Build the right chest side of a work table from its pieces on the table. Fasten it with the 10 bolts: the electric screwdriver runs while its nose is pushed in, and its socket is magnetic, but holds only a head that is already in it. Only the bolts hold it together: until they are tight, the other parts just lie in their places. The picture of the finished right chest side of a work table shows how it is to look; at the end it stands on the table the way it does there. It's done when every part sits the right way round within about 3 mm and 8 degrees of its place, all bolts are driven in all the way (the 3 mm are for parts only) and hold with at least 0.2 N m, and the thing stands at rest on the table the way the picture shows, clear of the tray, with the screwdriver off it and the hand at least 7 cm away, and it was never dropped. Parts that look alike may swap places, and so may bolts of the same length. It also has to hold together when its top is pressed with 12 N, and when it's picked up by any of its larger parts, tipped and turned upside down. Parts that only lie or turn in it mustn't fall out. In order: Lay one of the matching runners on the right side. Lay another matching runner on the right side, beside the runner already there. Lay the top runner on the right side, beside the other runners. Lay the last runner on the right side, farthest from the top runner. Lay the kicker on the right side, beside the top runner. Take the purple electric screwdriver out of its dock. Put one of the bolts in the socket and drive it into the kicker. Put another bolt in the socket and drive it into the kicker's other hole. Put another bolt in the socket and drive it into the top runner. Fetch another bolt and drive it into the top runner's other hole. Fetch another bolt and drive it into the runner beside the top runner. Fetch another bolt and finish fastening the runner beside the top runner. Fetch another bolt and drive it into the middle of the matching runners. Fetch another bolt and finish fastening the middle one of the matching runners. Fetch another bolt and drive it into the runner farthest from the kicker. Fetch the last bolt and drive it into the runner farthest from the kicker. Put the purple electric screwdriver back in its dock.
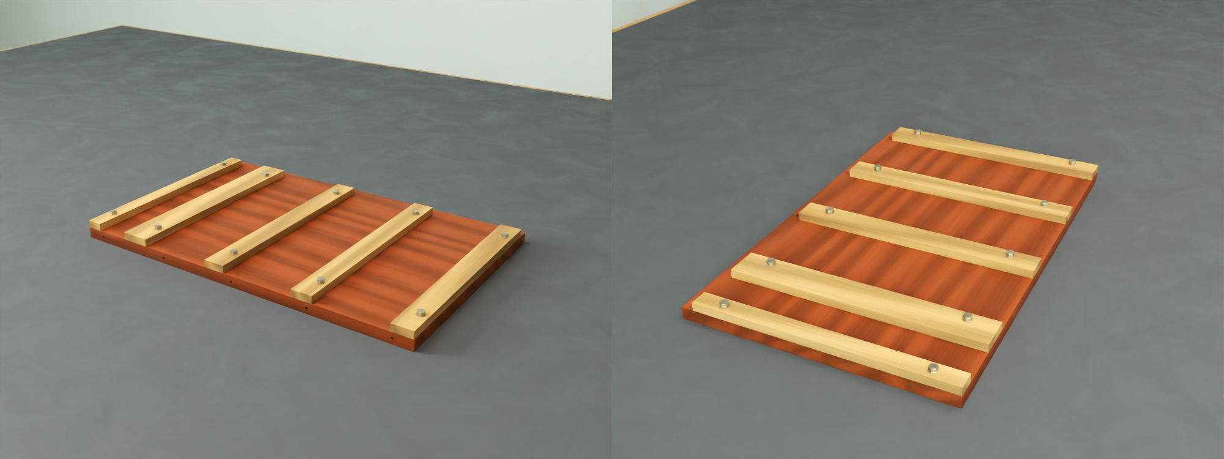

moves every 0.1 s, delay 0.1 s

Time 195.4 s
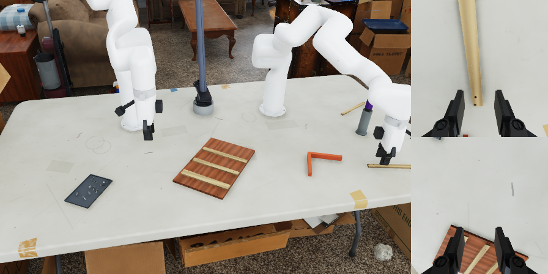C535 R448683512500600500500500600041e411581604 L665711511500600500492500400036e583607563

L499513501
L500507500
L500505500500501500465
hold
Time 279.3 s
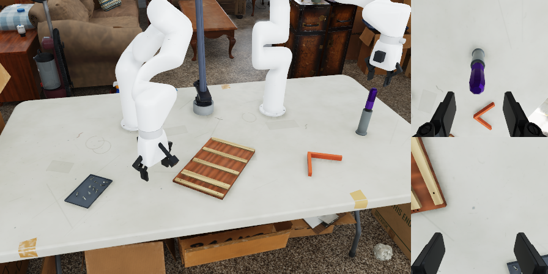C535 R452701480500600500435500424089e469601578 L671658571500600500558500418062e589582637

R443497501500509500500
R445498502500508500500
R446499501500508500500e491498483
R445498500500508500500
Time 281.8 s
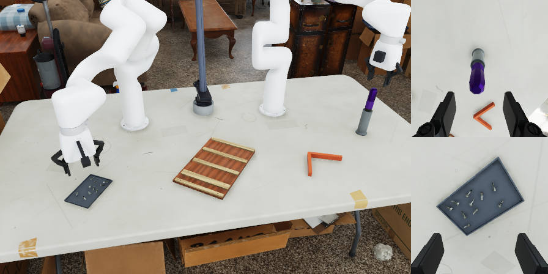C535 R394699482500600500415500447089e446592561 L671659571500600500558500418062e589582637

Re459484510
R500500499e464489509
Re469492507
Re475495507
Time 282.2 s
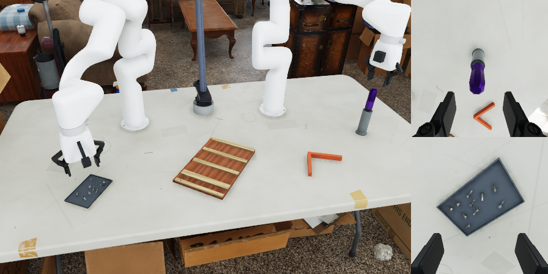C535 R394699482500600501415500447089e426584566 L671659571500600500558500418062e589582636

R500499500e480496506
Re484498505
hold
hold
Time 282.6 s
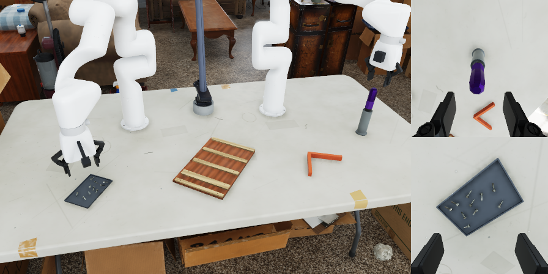C535 R394699482500600500415500447089e419583568 L671658571500600500558500418062e589582637

hold
hold
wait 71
L500501500500500500490
R500500499500505500500 L498505500500501500500
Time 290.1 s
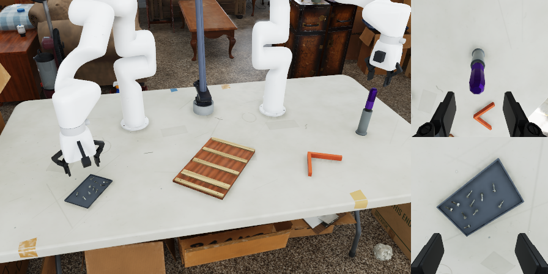C535 R394699482500600500415500447089e419583568 L671659571500600500558500418062e589582637

R499501498500512500500 L497512501500503500500
R499502496500521500500 L496522501500505500500
R498503495500530500500 L496530501500505500500
R497503494500537500500 L497532500
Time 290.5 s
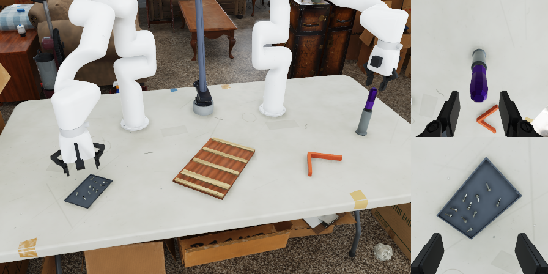C535 R393700480500600500405500469089e420583567 L670666571500600500553500415052e589582637

R496504493500541500500 L500527500
R498504492499542500500 L500521500
R498503493500542500460 L500515500
R496503493500543500460 L500510500
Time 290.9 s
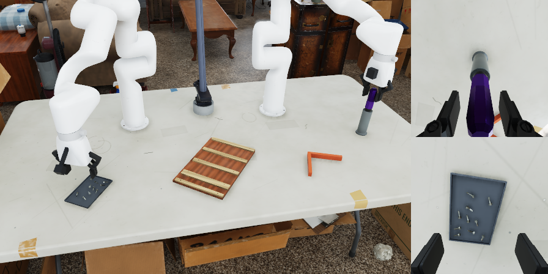C535 R392701477500600500407500538089e423586562 L670677571500600500552500415052e590581632

R498503493500543500460 L500507500
R498504492500542501500 L501503500
R497503492500543500460
R498504494500543500460
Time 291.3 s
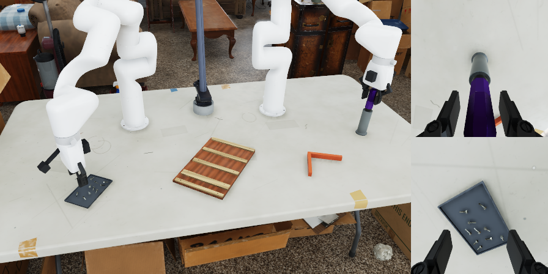C535 R391703474500600500442500582067e426587558 L670679571500600500552500415052e590581631

R497504494500543500460
R497505494500542500460
R497504493499543500466 L500500500500501500500
R497504494500543500500
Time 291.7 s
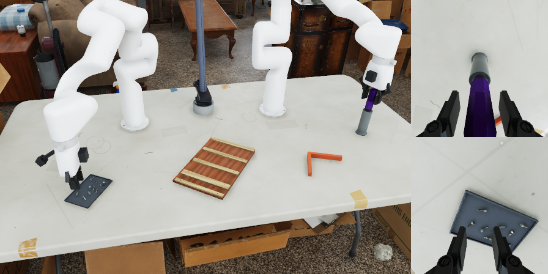C535 R389705471500600500513500599026e431591553 L670679571500600500552500415052e590581631

R498504494500543500500
R497504494500543500500
R497505494500542500500
R498505493500543500500
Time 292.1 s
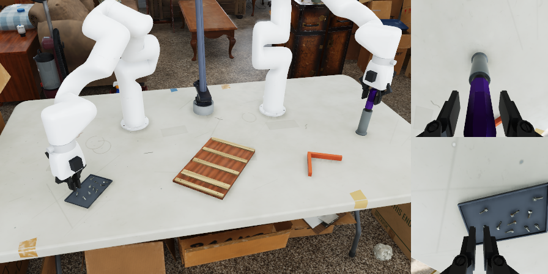C535 R389706468500600500564500577010e435594550 L670679571500600500552500414052e590581631

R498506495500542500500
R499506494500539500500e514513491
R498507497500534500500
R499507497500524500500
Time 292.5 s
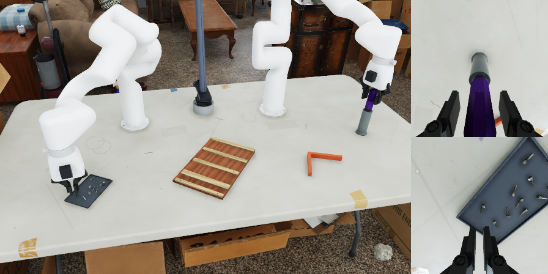C535 R387709466500600500596500526010e440599545 L670679571500600500552500414052e590581631

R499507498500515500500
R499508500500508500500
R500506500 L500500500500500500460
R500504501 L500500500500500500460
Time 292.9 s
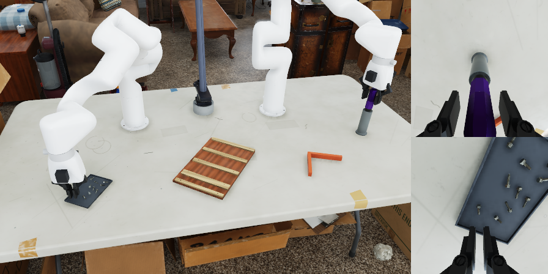C535 R387712465500600500600500506010e442603542 L670679571500600500552500414052e590581631

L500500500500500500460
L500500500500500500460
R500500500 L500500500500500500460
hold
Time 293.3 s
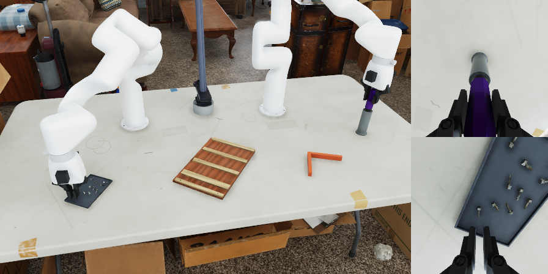C535 R387713466500600500600500506010e442603542 L670679571500600500552500414028e590581631

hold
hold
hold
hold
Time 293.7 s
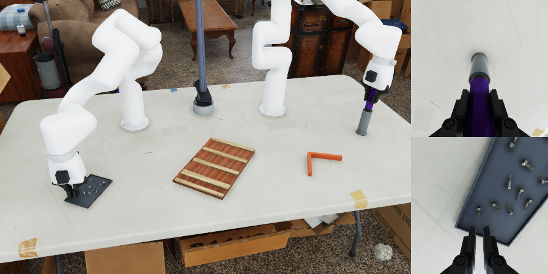C535 R387713466500600500600500506010e442603542 L670679571500600500552500414027e590581631

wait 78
R500500501
R500502503
R500503505
R500504507
R500504506
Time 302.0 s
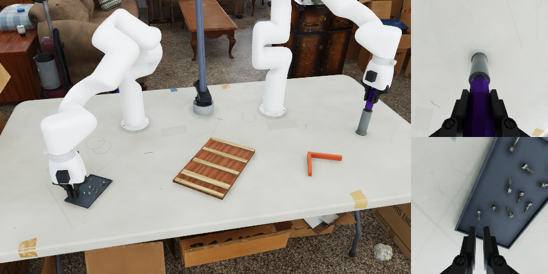C535 R387713467500600500600500506010e442603543 L670679571500600500552500414027e590581631

R499504506
R499504505
R500504502
R500504500
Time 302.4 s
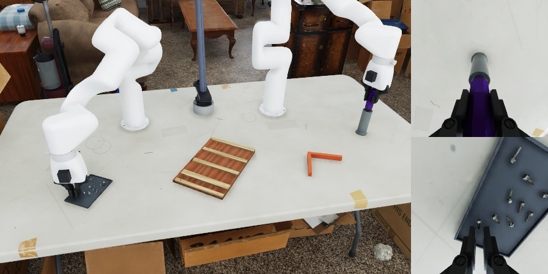C535 R387715470500600500600500507010e442602543 L670679571500600500552500414027e590581631

R500504500
R499504500
R500504500
R499503500
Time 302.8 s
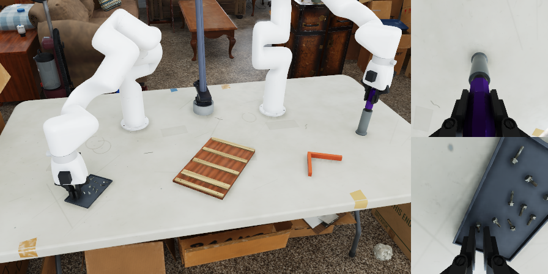C535 R387717470500600500600500506010e442603542 L670679571500600500552500414027e590581631

hold
R500503500501500500495
R500503500500500500495
R500503500500500500495
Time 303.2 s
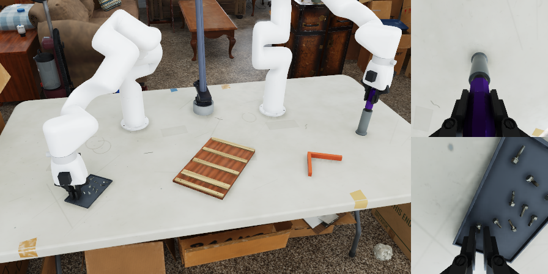C535 R387717469500600500600500506010e442603542 L670679571500600500552500414027e590581631

hold
R501500500
R502503501
R501503500
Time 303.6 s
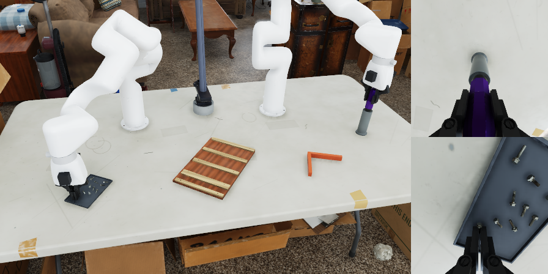C535 R387717469500600500600500506002e442603542 L670679571500600500552500414027e590581631

hold
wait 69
R501499500500499500500 L500496500
R501492500500498500500 L500489501
R505484502500491498500 L501477501
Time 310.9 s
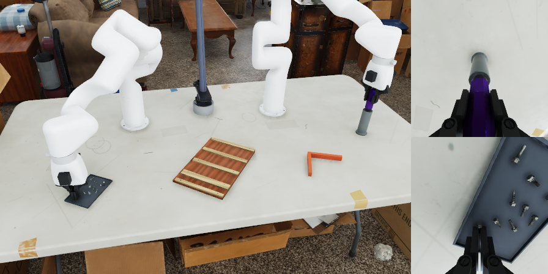C535 R387717469500600500600500507002e442603542 L670679571500600500552500414027e590581631

R511479505500481496500 L501464500
R519481509500471494500 L501453499e498503516
R526485512500463492500 L501446498
R528490513498461491500 L500443497500501501500
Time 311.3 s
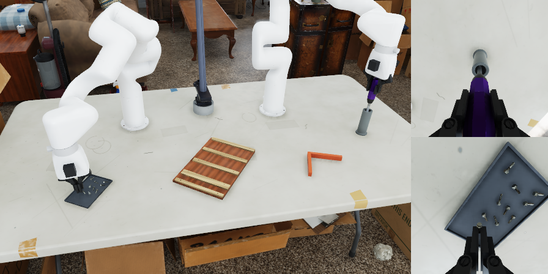C535 R393709472507600501591493540002e437594551 L670662571500600500552500414027e588582639

R529493513497461491500 L497442496500503501500
R529494512496460490500 L487451494500506502500
R531494511494459490500 L470468487500511503500
R530496511493460490500 L457486482500514503500e500505518
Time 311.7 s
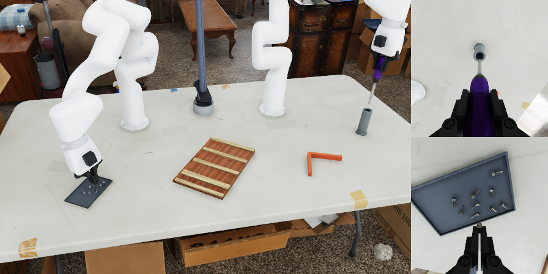C535 R405706477518598503557487581002e432589556 L667642570499600499548500412027e587582640

R531498510492461489500 L451498482499514503500
R530500512491461489500 L450504483498514504500
R530499512489462489500 L451504483498514504500
R531499513488461488500 L451504482498514504500
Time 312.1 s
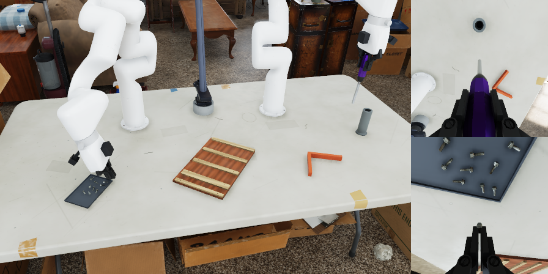C535 R418705482530595506500494600002e427586561 L648640563494600499529501404027e587585648

R529498513487462488500 L452504482498514503500e505505510
R531498513485463488500 L451505482498514503500
R531498512483463487500 L451504481498514503500
R529498512483464488500 L452506481498514504500
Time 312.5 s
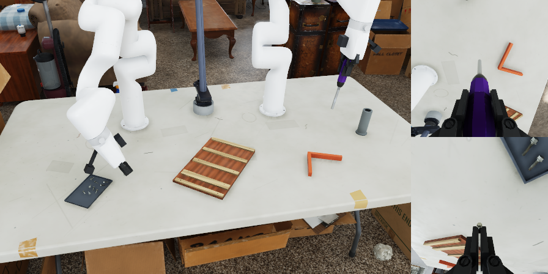C535 R432704487542590508446518582002e425585565 L626642555489599498508499400027e588587653

R530497512482465488500 L451506481497514504500e509502501
R531498513480465487500 L449507481497514503500
R529498513479466487500 L450505480496513503500
R530498513478467487500 L450504480496514504500
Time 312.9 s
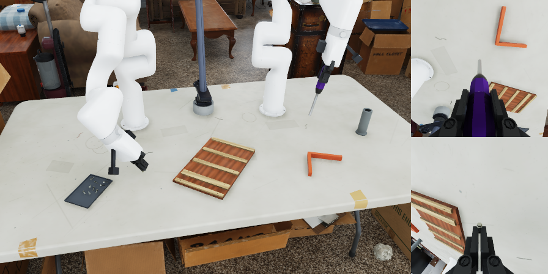C535 R446703493555583510419551529002e423583567 L602645546484599497484495401027e592587652

R531497513477467486500 L450505480496514504500
R530497512476468486500 L451505480496513503500e507496487
R530497511475469486500 L453506481496513503500
R531498512474470486500 L453506481496514503500
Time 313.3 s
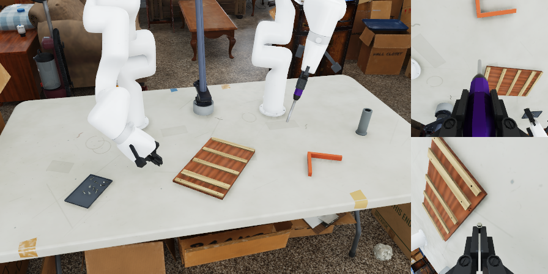C535 R458702498564576511428565476002e424583568 L583647539479598496467490406027e593586648

R530499513474471486500 L451507481496514503500
R531499513473472486500 L451506480495513503500
R531500513471473485500 L452507480495513503500
R530501512470474485500 L451507481495513503500
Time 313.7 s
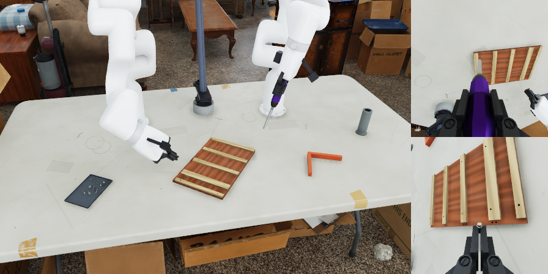C535 R473701503575565514468553421002e426584567 L559651530474596496447482417027e592582637

R530503512470475485500e511504493 L450506481494513503500
R530503510471478486500 L450505481494513503500
R527505509475482488500 L451505481494513503500
R522507506482488492500 L453506482494513503500
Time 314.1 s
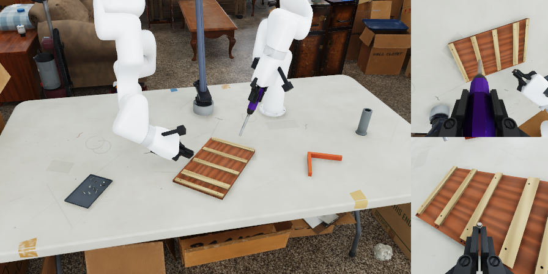C535 R486702508582555515508515401002e430586564 L537654523469595495433474431027e587580625

R517508504490493495500 L455506482494512503500
R512507502495497497500 L461507483495510503500
R508505501498499499500 L471508487496507502500
R505502501 L482508490497504502500
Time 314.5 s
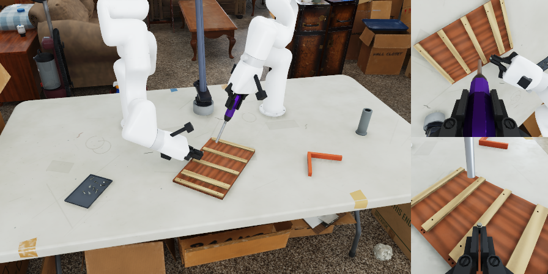C535 R492705510584552516518501402002e433587561 L521657517465594494424468444027e581580618

L490507494498502501500
R501500501500500500500 L495506496
L497505498499501500500
R500500500
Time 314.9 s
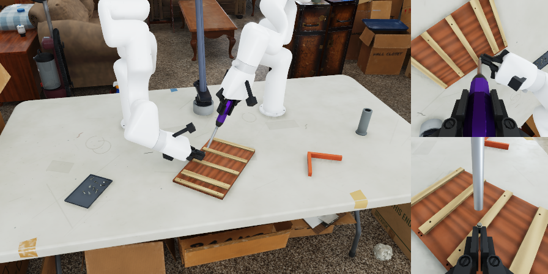C535 R494706510584552515518500402002e433588561 L514661514464593493422466448027e578580613

L500501499
hold
hold
hold
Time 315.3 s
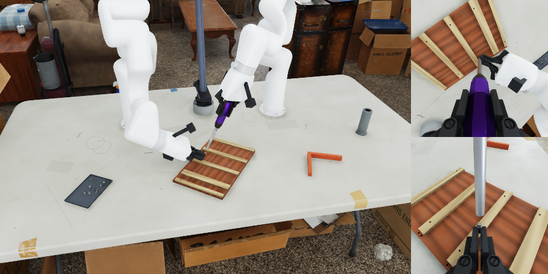C535 R494706510584552515518500402002e433588561 L514661514464593493421465449027e578580613

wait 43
L500500500
L499502500
L499504501
L498504501
L498503499500500501500
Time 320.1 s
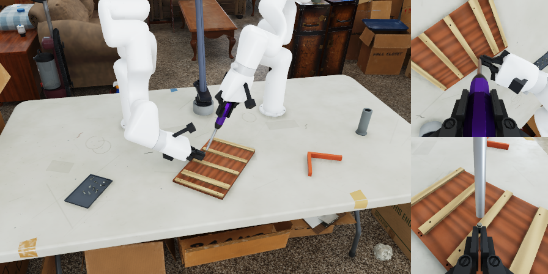C535 R494706510584552515518500402002e433588561 L514662514464593493421466449027e578580613

L498502499
L499502499
L499501500
L499502500
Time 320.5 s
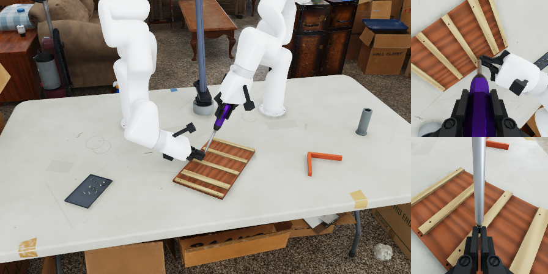C535 R494706510584552515518500402002e433588561 L513664514463593493422465449027e577580612

hold
L499500500
L499500500
L499501500
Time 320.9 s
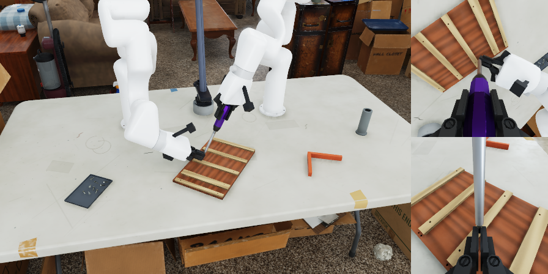C535 R494706510584552515518500402002e433588561 L513665514463593493422465449027e577580612

L500502500
L500501500
L500502500
L500499500
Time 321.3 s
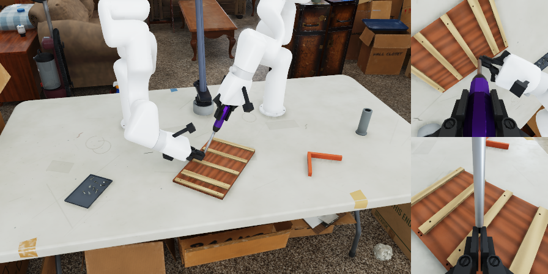C535 R494706510584552515518500402002e433588561 L513665514463593493422465449027e576580612

R500499500
hold
hold
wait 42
L500500500498506499500
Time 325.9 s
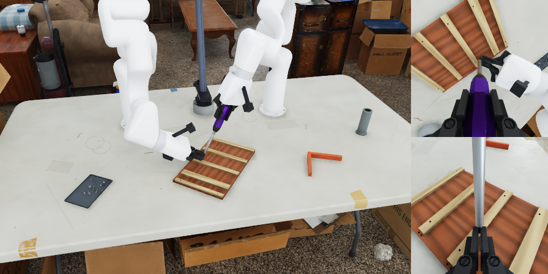C535 R494706510584552515518500402002e433588561 L513665514463593493422465449027e576580612

L500501500495514499500
L500501500493517499500
L500501500493518498500
L500500500493518498500
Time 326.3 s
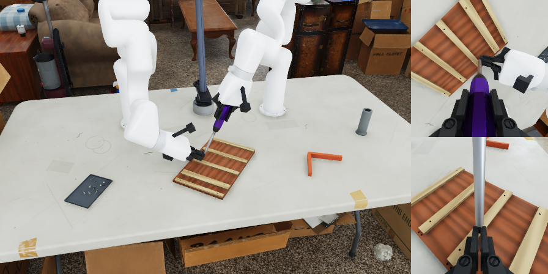C535 R493706510584552515518500402002e433588561 L513665514463593493413463468027e576580611

L499500500493518498500
L500500500493518499500
L500500500493518499500
L500500500493517499500
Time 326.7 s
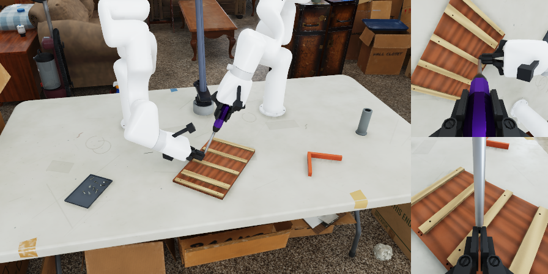C535 R493706510584552515518500402002e433588561 L513665514464593494407464497027e576580611

L500500500493517498500
L500499500495512499500
hold
L500499500
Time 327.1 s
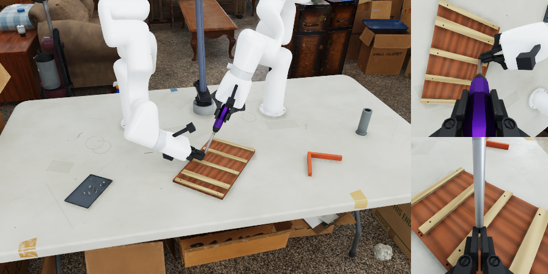C535 R494706510584552515518500402002e433587561 L513666514464593493408466519027e576580611

hold
hold
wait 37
R500501500500500500504
hold
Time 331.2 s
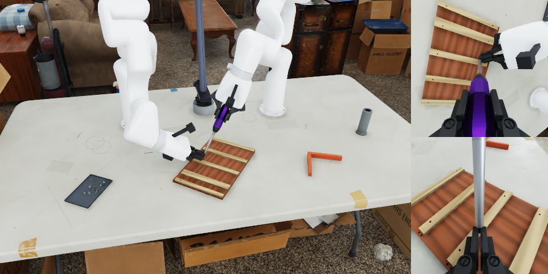C535 R494706510584552515518500402002e433588561 L513666514464593493408466519027e576580611

hold
hold
hold
hold
R500499500
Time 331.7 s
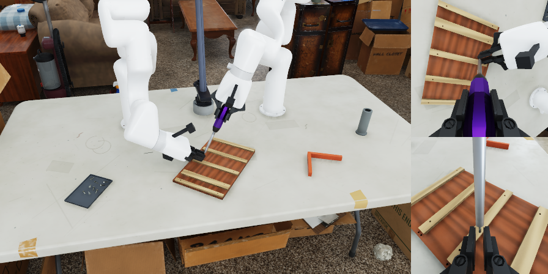C535 R494706510584552515518500402010e433588561 L513665514464593493408466519027e576580611

R496497499 L501496498500500499500
R490494498501501501500 L503492494501499498500
R481491495508506504500 L502491482503496496500
R476490493516512508500 L499495470504493494500
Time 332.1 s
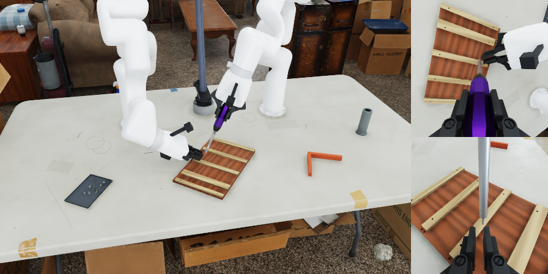C535 R491704509584552515516502401010e432587562 L513663512466594493407468517027e576580611

R473492491523519511500 L497498462505491492500
R475494491528523513500 L497499458504490490500
R474496490529526514500 L496502457504490490500
R476498490528527513500 L493502458504490491500
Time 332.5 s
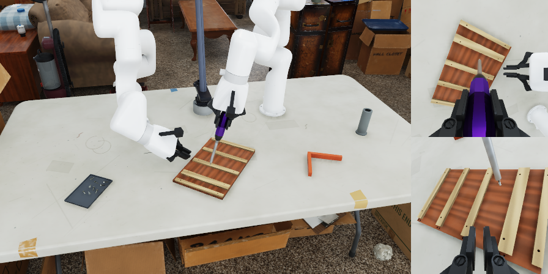C535 R479701506578561511484538409010e427584567 L512663495480598497402480502027e566585597

R475499490528529513500 L494503456503490490500
R475499490527529513500 L496503456502490490500
R475499489526530512500 L497505465502492492500
R476501489525531511500 L497505475501494495500
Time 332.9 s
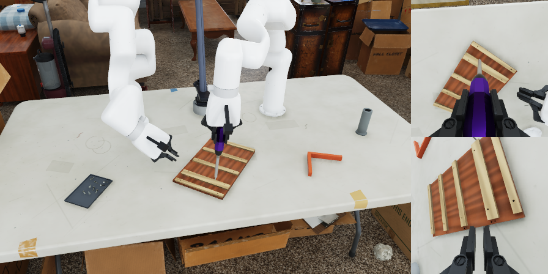C535 R467701501568573506438563454010e423582572 L510666476496600501401496486027e553603574

R475501489523533511500 L496505484500497497500
R475500489522534511500 L498505491499498498500
R476501489521534510500 L500504496
R476501487520535509500 L499503499500500500500
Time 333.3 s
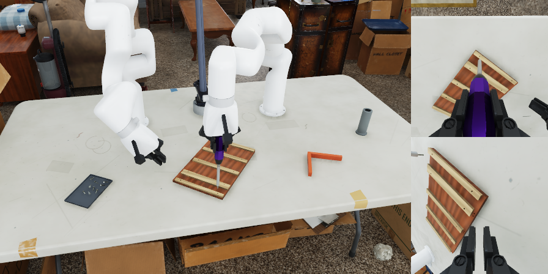C535 R457701497559580501420559505010e421581574 L509668471499600501402500482027e551609569

R475502487519536508500
R475502488518536508500
R474503489517538507500
R474502488516539507500
